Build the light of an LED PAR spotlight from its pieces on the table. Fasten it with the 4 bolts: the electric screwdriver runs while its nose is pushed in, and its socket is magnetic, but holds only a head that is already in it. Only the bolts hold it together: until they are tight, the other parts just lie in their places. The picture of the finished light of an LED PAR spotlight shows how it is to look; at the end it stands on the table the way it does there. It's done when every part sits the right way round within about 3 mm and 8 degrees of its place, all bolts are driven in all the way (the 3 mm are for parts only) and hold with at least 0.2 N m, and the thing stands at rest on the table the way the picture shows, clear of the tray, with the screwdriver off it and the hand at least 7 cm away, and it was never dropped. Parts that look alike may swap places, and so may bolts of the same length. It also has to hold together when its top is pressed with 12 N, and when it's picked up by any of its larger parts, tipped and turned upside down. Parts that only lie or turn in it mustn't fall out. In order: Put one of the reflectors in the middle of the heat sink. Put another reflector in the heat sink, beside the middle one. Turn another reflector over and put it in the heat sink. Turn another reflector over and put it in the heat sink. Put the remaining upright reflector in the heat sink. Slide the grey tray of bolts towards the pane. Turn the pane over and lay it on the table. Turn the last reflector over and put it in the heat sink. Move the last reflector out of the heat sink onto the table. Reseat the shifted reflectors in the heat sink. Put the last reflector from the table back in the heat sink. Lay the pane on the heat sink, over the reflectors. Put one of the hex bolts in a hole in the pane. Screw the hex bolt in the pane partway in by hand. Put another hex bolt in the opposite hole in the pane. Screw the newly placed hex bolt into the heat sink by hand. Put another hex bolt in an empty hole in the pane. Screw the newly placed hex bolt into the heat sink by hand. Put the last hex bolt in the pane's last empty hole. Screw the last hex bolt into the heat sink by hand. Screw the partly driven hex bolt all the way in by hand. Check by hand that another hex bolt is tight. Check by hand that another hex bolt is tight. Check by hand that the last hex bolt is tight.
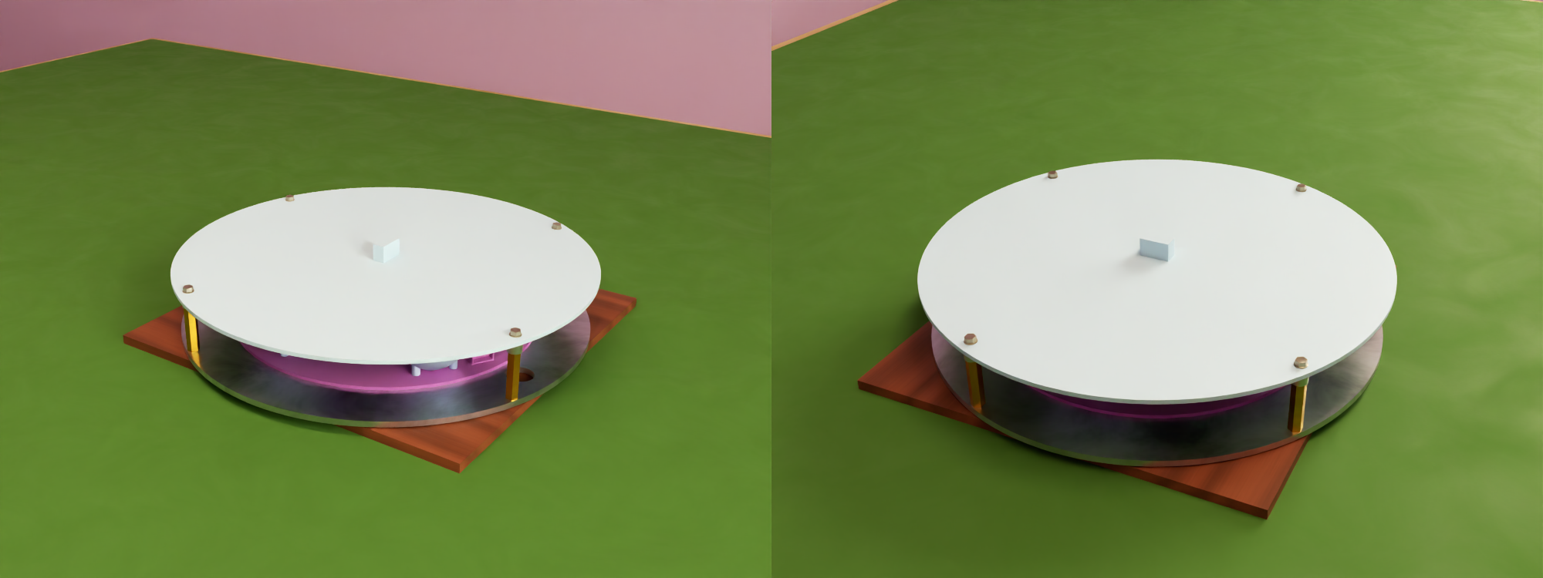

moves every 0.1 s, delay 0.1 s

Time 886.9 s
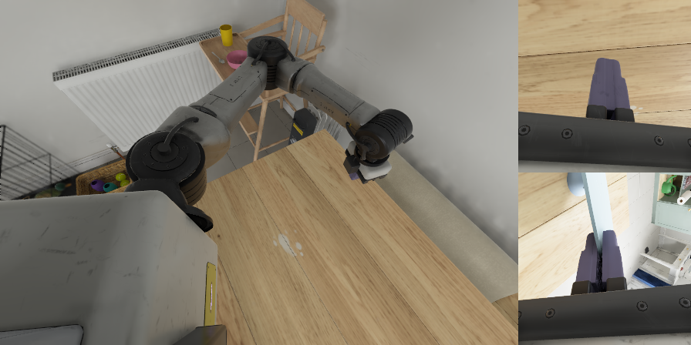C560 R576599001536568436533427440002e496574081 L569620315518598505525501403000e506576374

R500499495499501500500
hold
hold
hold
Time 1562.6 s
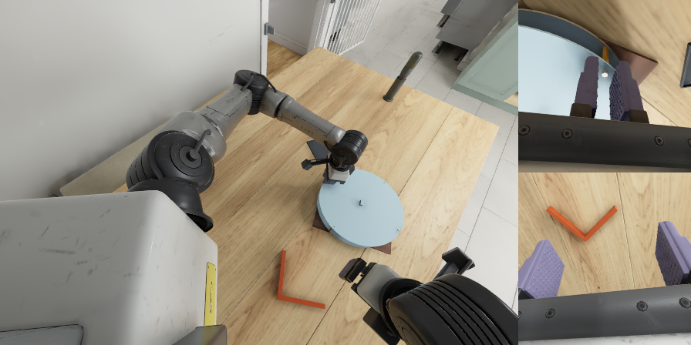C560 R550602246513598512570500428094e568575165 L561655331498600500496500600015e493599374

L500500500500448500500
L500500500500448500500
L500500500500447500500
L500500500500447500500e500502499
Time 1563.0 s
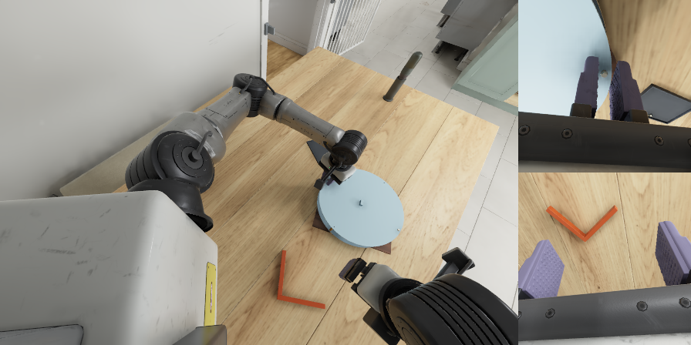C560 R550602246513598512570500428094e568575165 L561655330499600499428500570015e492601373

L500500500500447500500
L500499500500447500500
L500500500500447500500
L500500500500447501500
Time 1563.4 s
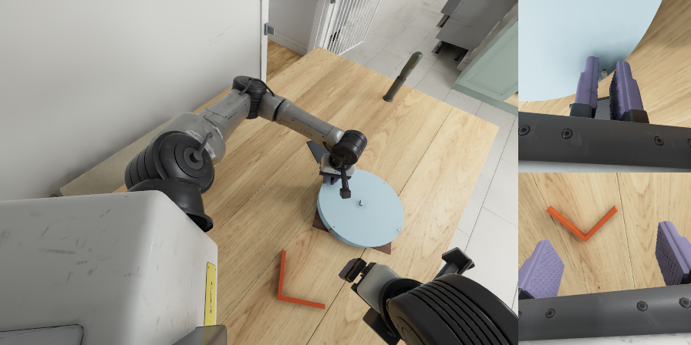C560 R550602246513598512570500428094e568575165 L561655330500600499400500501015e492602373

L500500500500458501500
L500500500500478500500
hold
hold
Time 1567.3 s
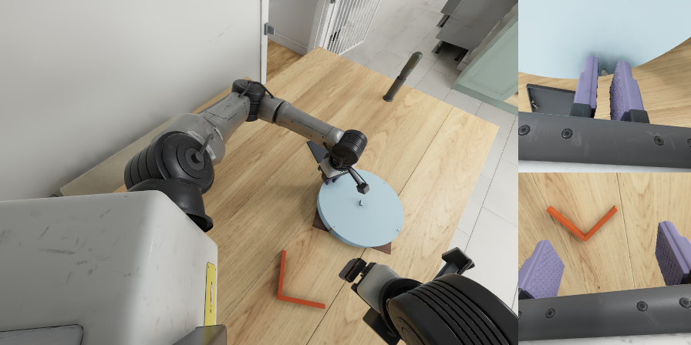C560 R550602246513598512570500428094e568575165 L562654330500600499407500464016e492604372

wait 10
L500500500500499500500
L500501499500496500500
L500501499500495500500
hold
L500500500500499500500
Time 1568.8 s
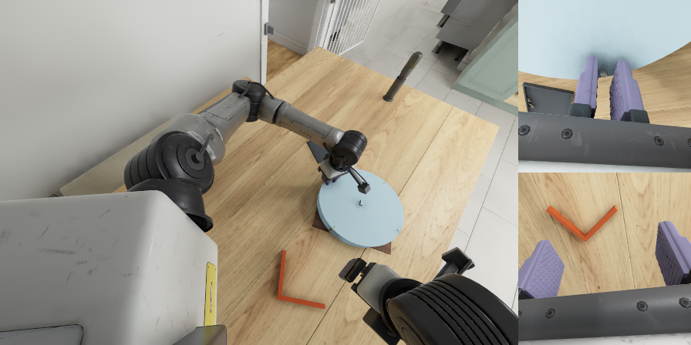C560 R550602246513598512570500428094e568575165 L562655330500600499408500460016e492604372

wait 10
L500501500500500500484
hold
hold
hold
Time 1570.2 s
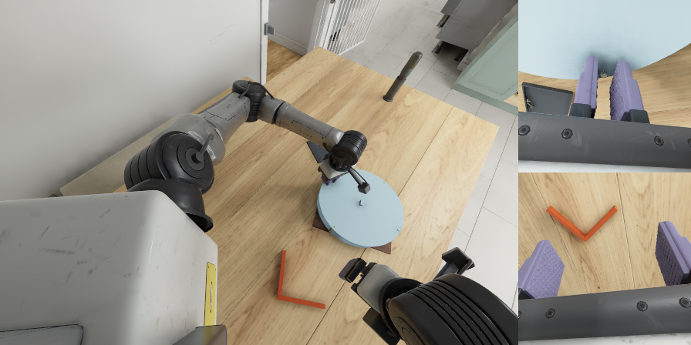C560 R550602246513598512570500428094e568575165 L562655330500600499409500460012e492604372

hold
hold
hold
L499500500500514500500
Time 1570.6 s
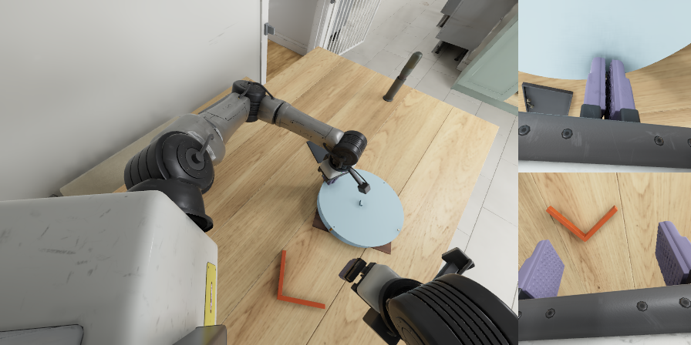C560 R550602246513598512570500428094e568575165 L562655330500600499409500460004e492604372

L499501500500535500500
L499501500500550500500
L499501500500555501500
L499501500500556500500
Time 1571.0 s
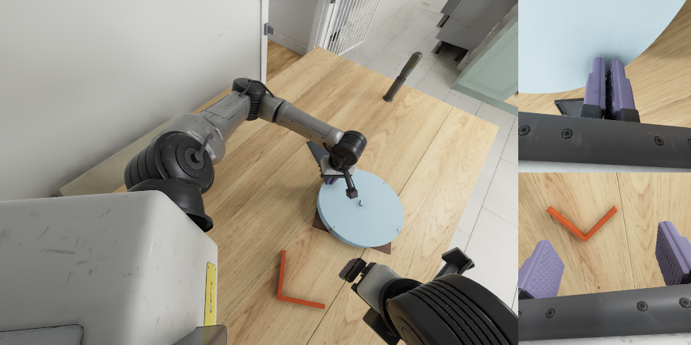C560 R550602246513598512570500428094e568575165 L561655330499600499402500520004e492602373

L499501500500556500500
L500501500500556500500
L500501500500556500500
L500501500500556500500
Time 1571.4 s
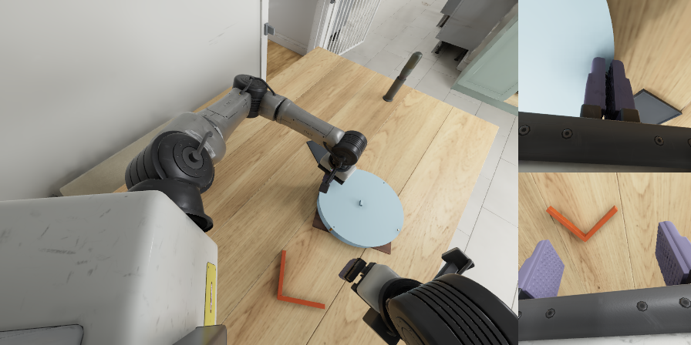C560 R550602246513598512570500428094e568575165 L561655330498600499447500585004e493600373

L500501500500556500500
L500501500500556500500
L500501500500556500500
L500501500500556500500
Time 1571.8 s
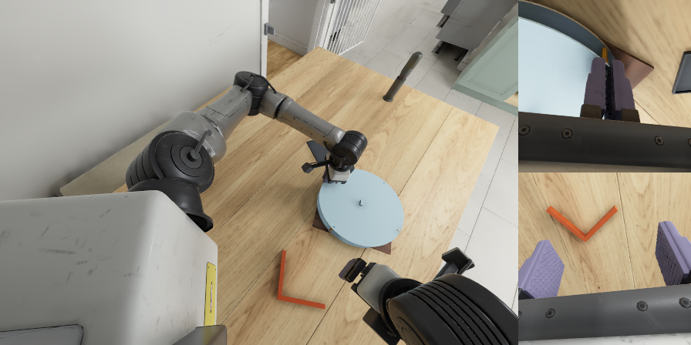C560 R550602246513598512570500428094e568575165 L561655331498600500524500597004e493598374

L500501500500556500500
L500501500500557500500e502492502
L499501500500557500500
L499501500500556500500
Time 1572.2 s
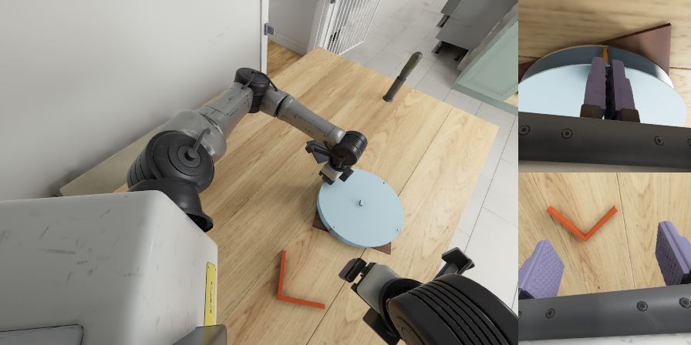C560 R550602246513598512570500428094e568575165 L561655331499600501587500549004e494596374

L499501500500556500500
L499501500500556500500
L499502500500556501500
L499501500500556501500
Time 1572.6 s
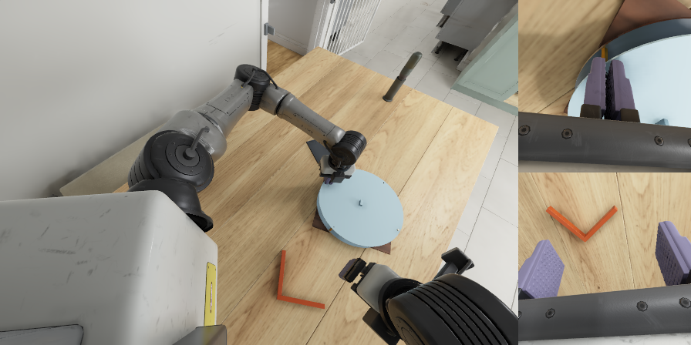C560 R550602246513598512570500428094e568575165 L562655331500600501596500472004e494594375

L499501500500556501500
L499501500500556500500
L499501500500556500500
L499501500500557500500
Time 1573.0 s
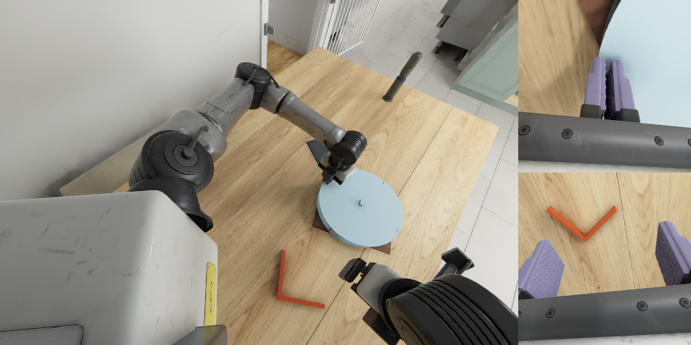C560 R550602246513598512570500428094e568575165 L562655331501600501546500411004e495593375

L499501500500556501514
L499501500501542501511
L499501500501521500500
hold
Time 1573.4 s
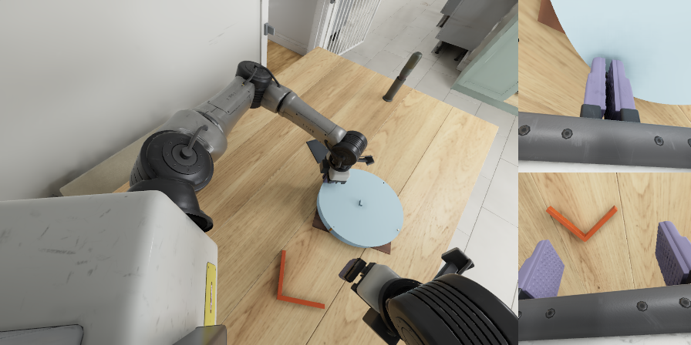C560 R550602246513598512570500428094e568575165 L562655330501600500490501401012e495592375

hold
L501499500500487500500
L500499500500469500500
L500499500500456500500
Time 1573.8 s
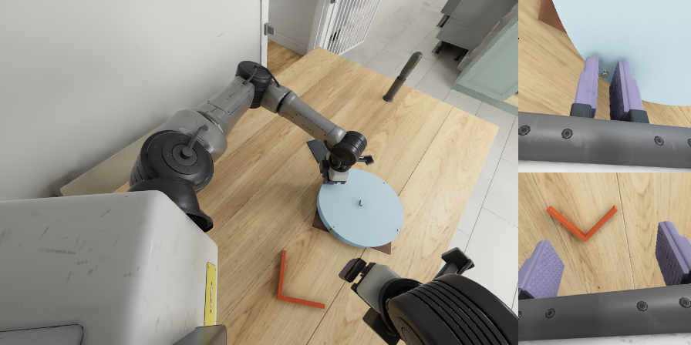C560 R550602246513598512570500428094e568575165 L562655331501600501509501400015e495593375

L500500500500452500500e500500500
L500500499499451500500
L500500500499451500500
L500500500500452500500
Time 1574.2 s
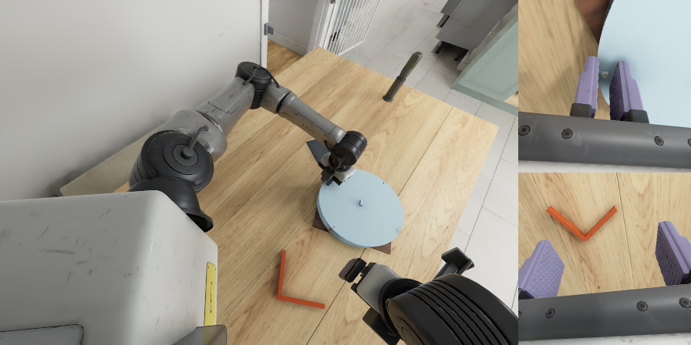C560 R550602246513598512570500428094e568575165 L562655331500600501571500430015e495593375

L500500500500452500500
L500500500500452500500
L499500500500451500500
L500500500500451500500
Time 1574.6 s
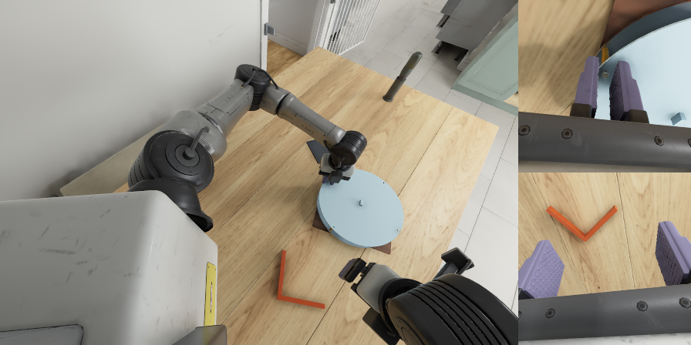C560 R550602246513598512570500428094e568575165 L561655331499600501600501491015e494595375

L500500500500451500500
L500501500500464500500
L500500500500482500500
hold
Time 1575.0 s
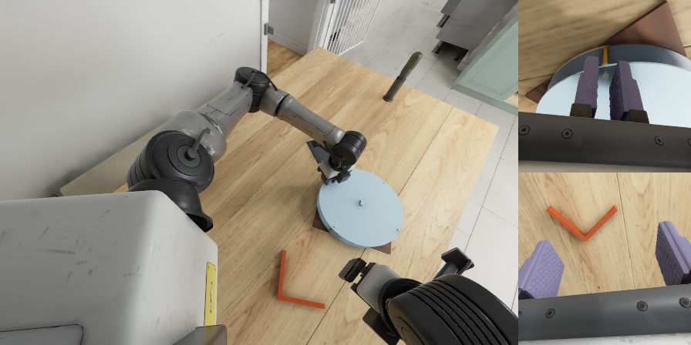C560 R550602246513598512570500428094e568575165 L561655331499600501591501541015e494596374

hold
hold
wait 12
L500500500500498500500
L500499500500491500500
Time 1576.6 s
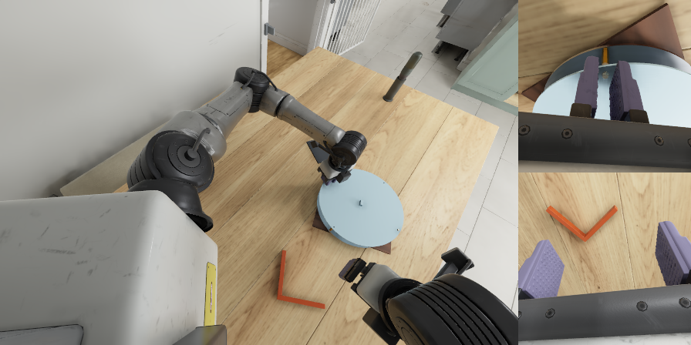C560 R550602246513598512570500428094e568575165 L561655331499600501591501541015e494596374

L500499500500480500500
L500499500500466500500
L500500500500454500500e500501500
L500500500500449500500
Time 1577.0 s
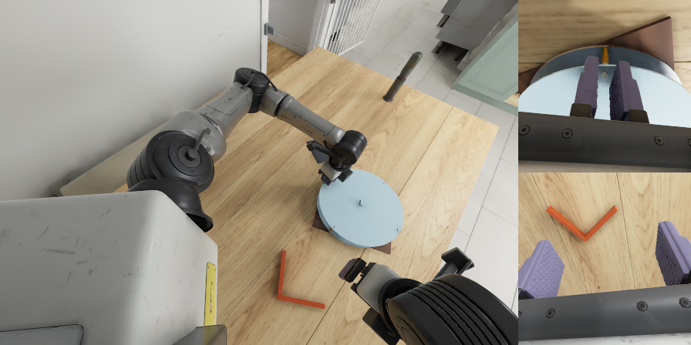C560 R550602246513598512570500428094e568575165 L561655331498600501571501571015e494597374

L500499500500448500500
L500500500500448500500
L500500500500448500500
L500500500500448500500
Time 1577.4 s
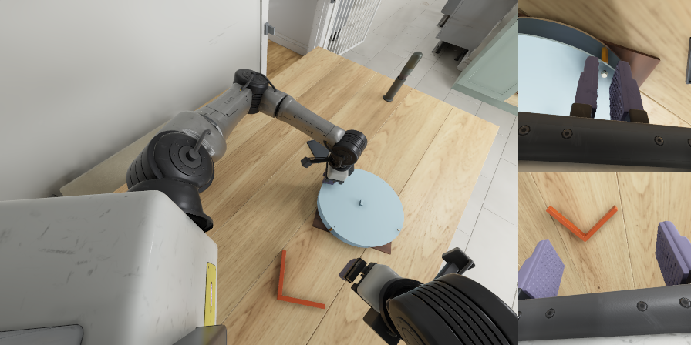C560 R550602246513598512570500428094e568575165 L561655331498600500504500600015e493598374

L501500499500449500500
L500500499500449500500
L500500500500448500500
L500500500500448500500
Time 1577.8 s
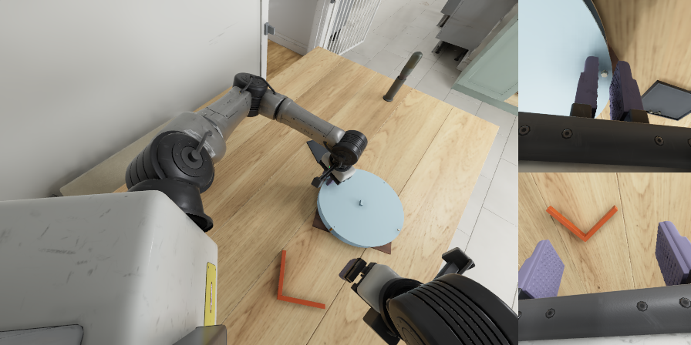C560 R550602246513598512570500428094e568575165 L561654330499600499436500577015e492601373

L500500499500448500500e500503499
L500500499500448500500
L500500500500448500500
L500500500500449500500
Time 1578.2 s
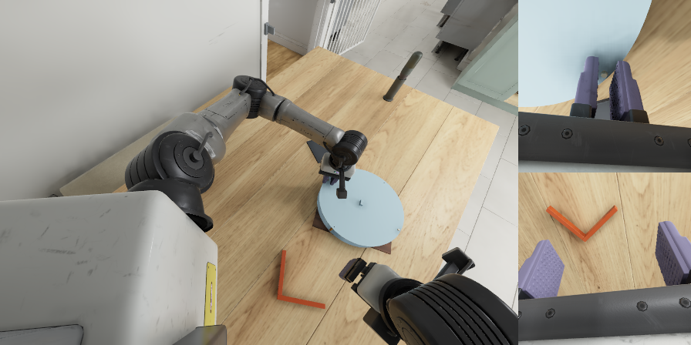C560 R550602246513598512570500428094e568575165 L561654330500600499401500513015e492602373

L500500500500456500500
L500500500500475501500
hold
L501500500500499500500
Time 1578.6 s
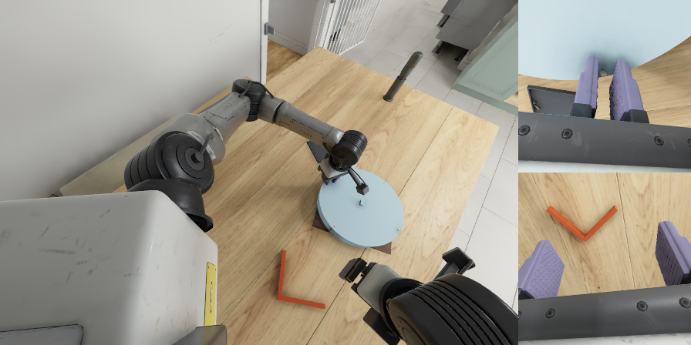C560 R550602246513598512570500428094e568575165 L562654330500600499407499464015e492604372

hold
hold
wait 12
L500501500
L500502500500500500485
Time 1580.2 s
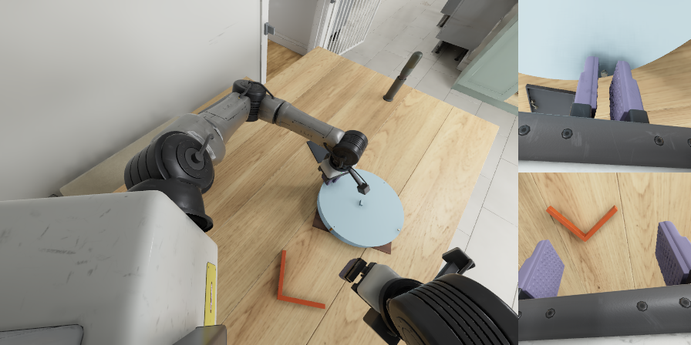C560 R550602246513598512570500428094e568575165 L562655330500600499407500464015e492604372

hold
hold
hold
hold
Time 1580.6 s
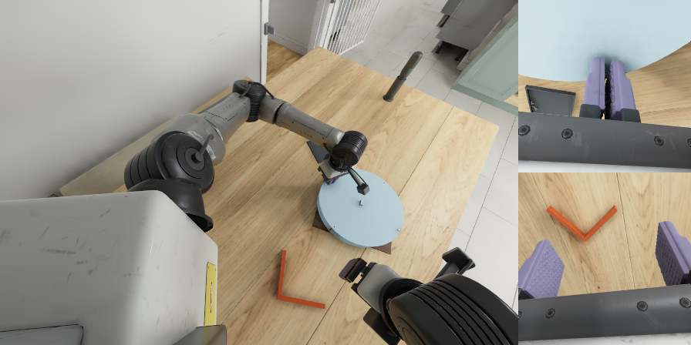C560 R550602246513598512570500428094e568575165 L562655330500600499407500464005e492604372

hold
L500500500500502500500
L500500500500520500500
L500500500500541500500
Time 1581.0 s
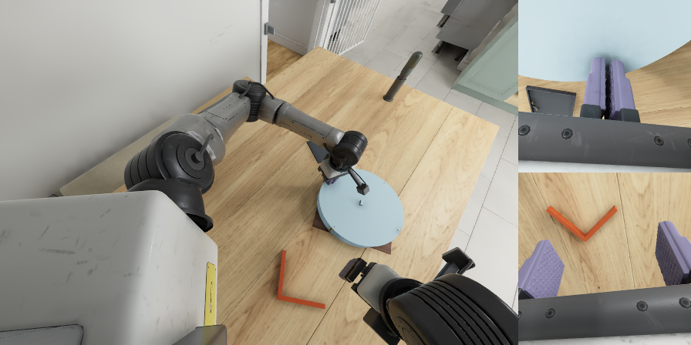C560 R550602246513598512570500428094e568575165 L562655330500600499404500474005e492604372

L500500500500553500500
L500500501500556500500
L500500500500556500500
L500500500500556500500
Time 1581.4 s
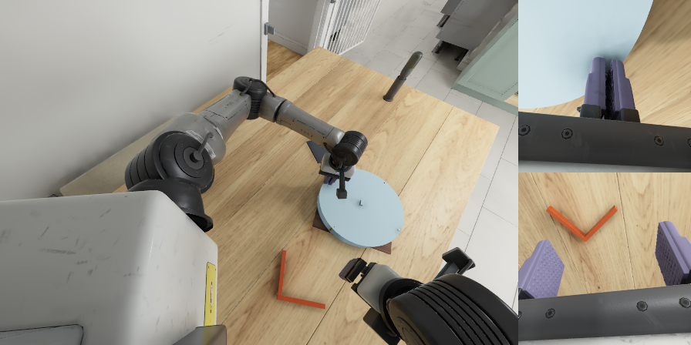C560 R550602246513598512570500428094e568575165 L561655330499600499413499549005e493601373

L500500500500557500500
L500500500500556500500
L500500500499556500500
L500500500499556500500
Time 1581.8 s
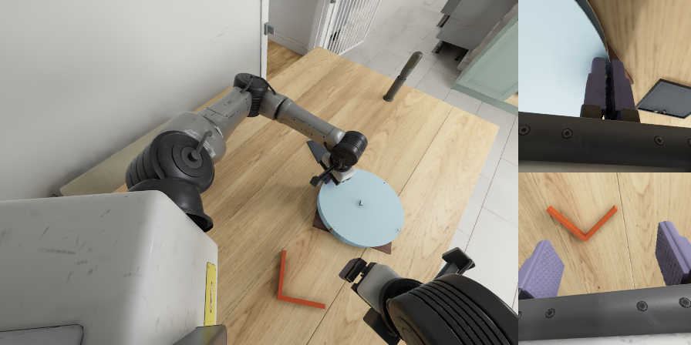C560 R550602246513598512570500428094e568575165 L561655330498600500475500597005e493599374

L501500500500557500500e502492502
L501500500500556500500
L501500500500556500500
L500501499500556500500
